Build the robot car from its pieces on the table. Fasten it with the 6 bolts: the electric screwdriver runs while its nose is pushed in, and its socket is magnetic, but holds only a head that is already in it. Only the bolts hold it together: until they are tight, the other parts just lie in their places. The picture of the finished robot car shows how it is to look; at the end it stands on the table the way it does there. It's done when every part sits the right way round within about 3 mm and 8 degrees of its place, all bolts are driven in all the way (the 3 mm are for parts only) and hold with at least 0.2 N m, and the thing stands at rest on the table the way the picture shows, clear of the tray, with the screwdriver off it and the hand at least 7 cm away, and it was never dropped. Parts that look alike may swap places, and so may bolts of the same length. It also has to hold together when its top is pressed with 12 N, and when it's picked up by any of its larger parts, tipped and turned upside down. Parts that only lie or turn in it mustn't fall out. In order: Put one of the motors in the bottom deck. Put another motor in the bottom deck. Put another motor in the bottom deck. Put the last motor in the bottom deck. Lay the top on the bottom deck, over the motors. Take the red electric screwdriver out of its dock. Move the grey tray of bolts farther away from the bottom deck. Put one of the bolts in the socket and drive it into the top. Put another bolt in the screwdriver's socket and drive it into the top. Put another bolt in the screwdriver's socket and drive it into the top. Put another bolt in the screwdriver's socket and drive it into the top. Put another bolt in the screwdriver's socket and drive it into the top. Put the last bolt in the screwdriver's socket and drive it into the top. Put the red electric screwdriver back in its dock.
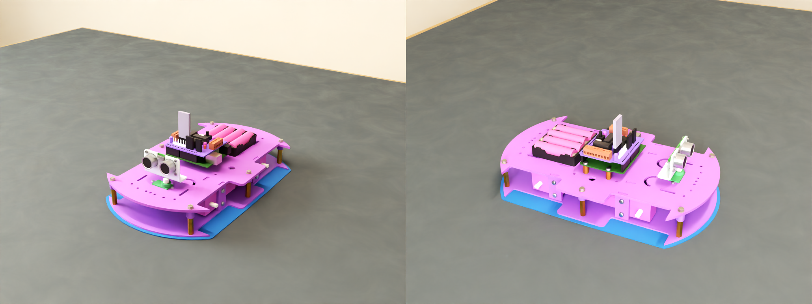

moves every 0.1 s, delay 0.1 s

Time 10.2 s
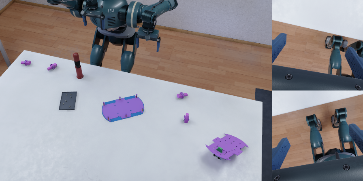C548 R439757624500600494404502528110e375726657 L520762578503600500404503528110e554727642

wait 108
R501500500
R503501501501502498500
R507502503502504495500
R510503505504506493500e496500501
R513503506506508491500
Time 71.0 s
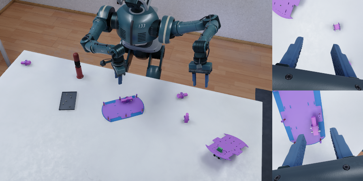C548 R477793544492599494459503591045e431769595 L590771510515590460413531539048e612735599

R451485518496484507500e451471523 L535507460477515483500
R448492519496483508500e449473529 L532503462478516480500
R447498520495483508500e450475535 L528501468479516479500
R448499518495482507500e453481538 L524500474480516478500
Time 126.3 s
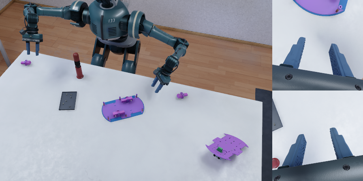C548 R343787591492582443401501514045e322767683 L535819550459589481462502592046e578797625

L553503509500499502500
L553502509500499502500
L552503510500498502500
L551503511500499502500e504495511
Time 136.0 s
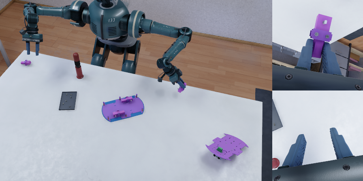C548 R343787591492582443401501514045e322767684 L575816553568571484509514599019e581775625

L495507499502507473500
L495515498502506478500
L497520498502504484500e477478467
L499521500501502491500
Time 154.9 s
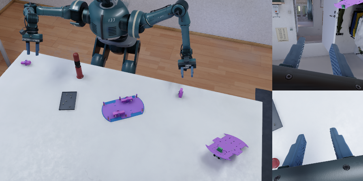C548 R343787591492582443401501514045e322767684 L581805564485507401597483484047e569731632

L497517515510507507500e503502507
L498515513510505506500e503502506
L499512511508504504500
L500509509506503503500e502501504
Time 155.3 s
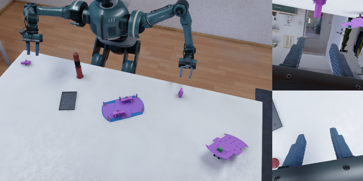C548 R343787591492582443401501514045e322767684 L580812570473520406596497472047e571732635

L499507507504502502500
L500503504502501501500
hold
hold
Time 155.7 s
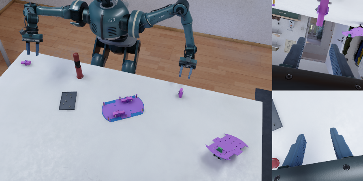C548 R343787591492582443401501514045e322767684 L580815573469525408595502469047e572732636

hold
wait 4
L500506499
L499516496501500500500
L497523491
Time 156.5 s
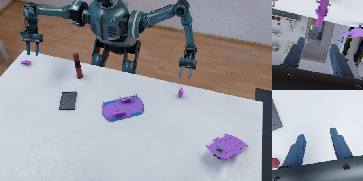C548 R343787591492582443401501514045e322767684 L580817573469525408595502469047e572733635

L496521485
L495515483
L496508485
L497504490
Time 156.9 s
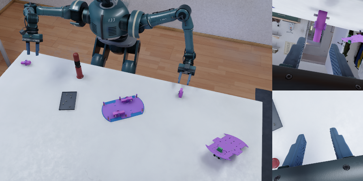C548 R343787591492582443401501514045e322767684 L578824567469526408595502469047e575740633

hold
hold
hold
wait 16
L500500498500500500486
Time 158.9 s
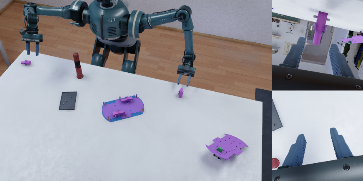C548 R343787591492582443401501514045e322767684 L577825565469526408595502469047e576741633

L497503489
L494505480500501500500
L493505477
L494503479
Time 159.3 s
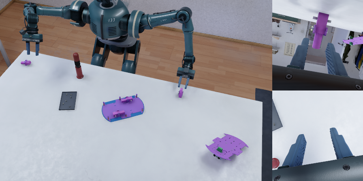C548 R343787591492582443401501514045e322767684 L576826560468526409595502468033e577743632

L496503484
L497503488
L498502493
hold
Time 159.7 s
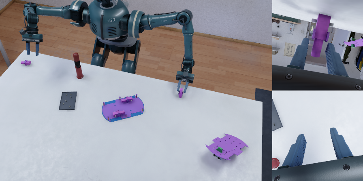C548 R343787591492582443401501514045e322767684 L574828553468526409595502468033e578746631

hold
L500500500500500500468
hold
hold
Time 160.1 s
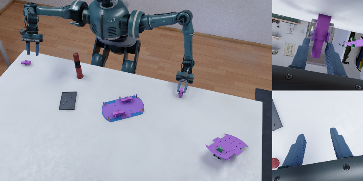C548 R343787591492582443401501514045e322767684 L574828553469526409595502468021e578747631

hold
hold
hold
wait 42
Le504504508
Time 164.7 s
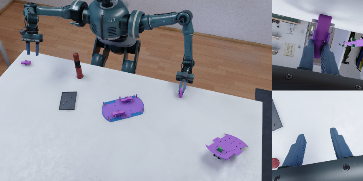C548 R343787591492582443401501514045e322767684 L574828553468526409595502468014e578747631

Le507507515
Le507509516
Le505508515
Le505508514
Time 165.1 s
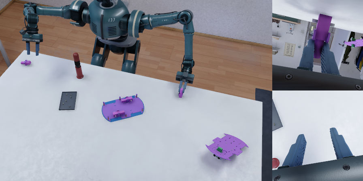C548 R343788591492582443401501514045e322766684 L574828553468526409595502468014e580749636

Le505508514
Le505509514
Le504510514
Le504510513
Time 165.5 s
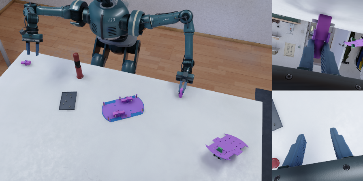C548 R343787591492582443401501514045e322766684 L574828553469526409595502468014e582752642

Le504510513
Le503510512
Le503511512
L500498501e502509513
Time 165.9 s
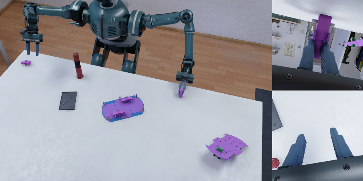C548 R343788591492582443401501514045e322766684 L574828553468526409595502468014e584756648

L499487500
L494477499502501498500
L482475493507502490500
L470482487511502484500e497492511
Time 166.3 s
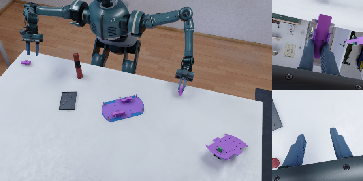C548 R343787591492582443401501514045e322767684 L572821553469529410595500467014e584755653

L463492483513502481500
L462500483514502480500
L459505483517503479500
L457505482518504477500
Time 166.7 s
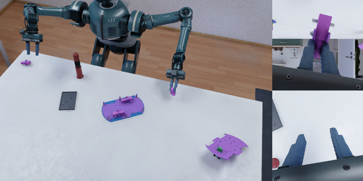C548 R343787591492582443401501514045e322767684 L554818544479557420589478461014e585761653

L457505483519505477500
L458504484520506478500
L458505484521507479500
L458506484522508480500
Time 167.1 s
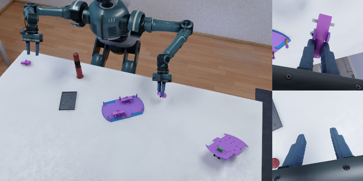C548 R343787591492582443401501514045e322767684 L537819537493578438577465447014e584769635

L457505484522509482500e463529425
L454503484523510483500
L453502484523510484500
L452503485524511485500
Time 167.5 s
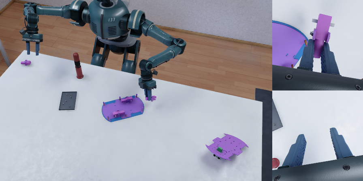C548 R343787591492582443401501514045e322766684 L518821530509594466559467426014e569781604

L453501485525511487500
L455500485525512489500e427489455
L460500486522511491500e430480467
Re500499500 L468498488518508492500e435478477
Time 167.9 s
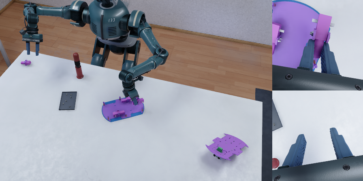C548 R343788591492582443401501514045e322767684 L498821523524597498541488410014e539782581

L476497491513506494500
L485499494508504496500
L492499497504502498500
hold
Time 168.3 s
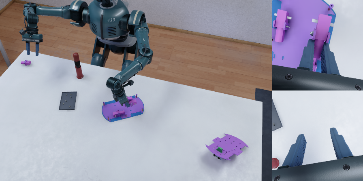C548 R343788591492582443401501514045e322766684 L489820519532594513533502406014e516775575

hold
hold
hold
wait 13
L500503499
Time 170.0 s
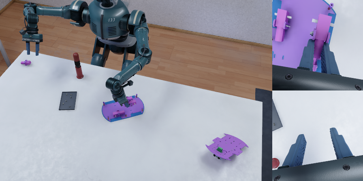C548 R343787591492582443401501514045e322766684 L489820519533594513533502406014e515775575

L501513499
L502524499
L503529499
L503528499
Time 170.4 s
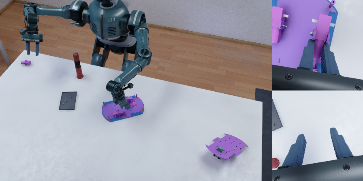C548 R343787591492582443401501514045e322766684 L489827519533594513533502406014e514778575

L502521499
L502513499
hold
L500502500
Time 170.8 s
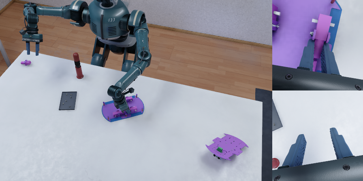C548 R343787591492582443401501514045e322766684 L490835518533594513533502406014e514782575

L500500500
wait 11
L499501500
L499502500
L499502500500501500500
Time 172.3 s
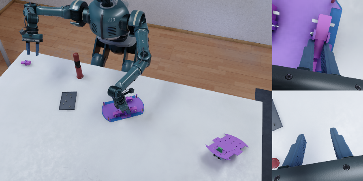C548 R343787591492582443401501514045e322766684 L490835518533594513533502406014e514782575

L500502500
L500502500
L500502500
L500500500
hold
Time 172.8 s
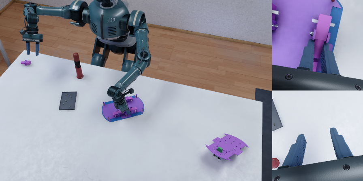C548 R343787591492582443401501514045e322766684 L490836518533594513532502405014e514782575

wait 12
L499501500499500500500
L499502501
hold
L499502502
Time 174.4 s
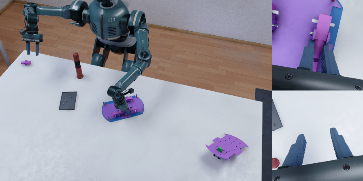C548 R343787591492582443401501514045e322766684 L490836518533594512532500405014e515783575

hold
L499502502
L499502502
L499502503
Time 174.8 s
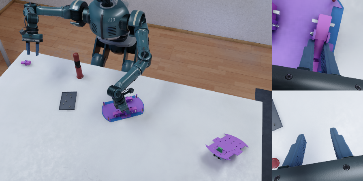C548 R343787591492582443401501514045e322766684 L490836519533594511532500405014e515783575

L499501502
L498501502501499500500
hold
L497502502
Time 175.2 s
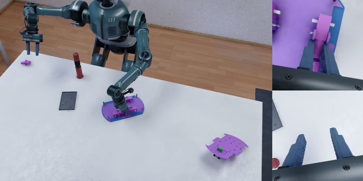C548 R343787591492582443401501514045e322766684 L489836519533594511532500405014e515783575

L497502501
L496501501
L496501500
L496501500500500502500
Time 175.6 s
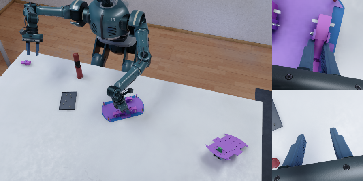C548 R343787591492582443401501514045e322766684 L489836519534593512533500405014e514783575

L496501500
L496501500499500504500
L496501500499500505500
L496501500498500506500
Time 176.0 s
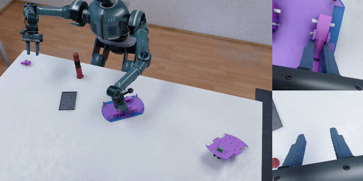C548 R343787591492582443401501514045e322766684 L489836519533594512533500405014e515783575

L496501500498500506500
L496502500499500506500
L497502500499500505500
hold
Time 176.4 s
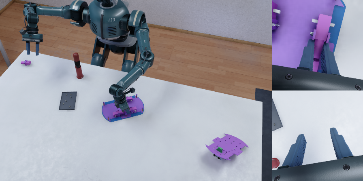C548 R343787591492582443401501514045e322766684 L489836519527596510533500406014e519783576

L497502500500500501500
L498502500
hold
L499501500
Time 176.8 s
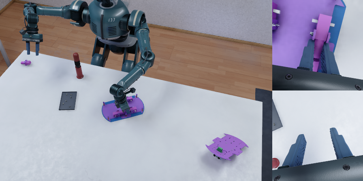C548 R343787591492582443401501514045e322766684 L490836519526596510533501405014e519783576

hold
hold
hold
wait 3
Le501494499
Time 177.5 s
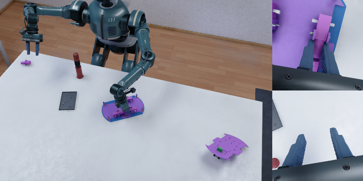C548 R343787591492582443401501514045e322766684 L490836519526596509533501405014e520783576

hold
hold
hold
hold
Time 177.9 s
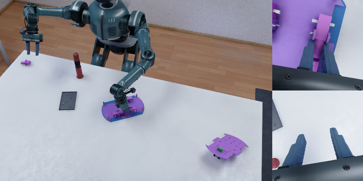C548 R343787591492582443401501514045e322767683 L490836519526596510533501405014e520781576

hold
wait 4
L499502500500500501514
L499502500500500501510
hold
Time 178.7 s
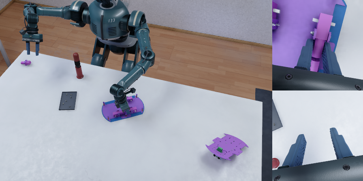C548 R343787591492582443401501514045e322767683 L489837519525596510532501405023e520781576

hold
L500497500
L497490499
L495481499
L493474499
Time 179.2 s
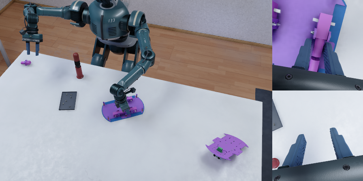C548 R343787591492582443401501514045e322767683 L488834519525596509533501405024e519780575

L494471498500500500522
L496471498
L499475499
L500483500
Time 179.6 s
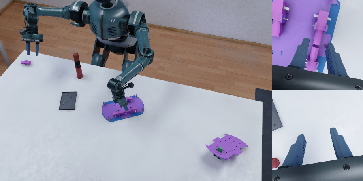C548 R343787591492582443401501514045e322767683 L486823518525596509533501405036e518775575

L499489500
hold
hold
hold
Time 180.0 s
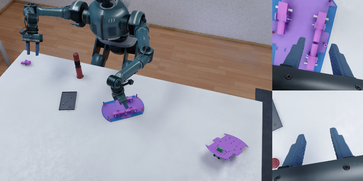C548 R343787591492582443401501514045e322767683 L486818518525596509533501405046e517773575

hold
L500500500
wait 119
B499498500
B497495500
B493490500
B490485500
